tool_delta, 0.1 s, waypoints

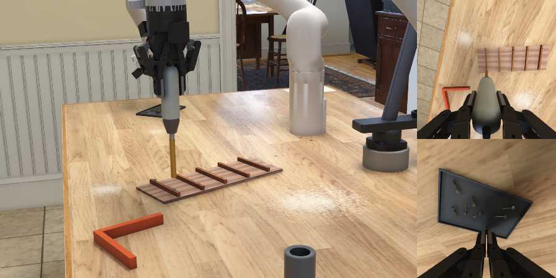R -134 404 1963, 24 97 -4, 15 0 99, 2. L -80 218 1181, 0 100 0, 84 0 55, 36. Camera 450, -1 27 96, 100 3 0

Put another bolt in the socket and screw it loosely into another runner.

R483474456498507490498 L500500499500501500490
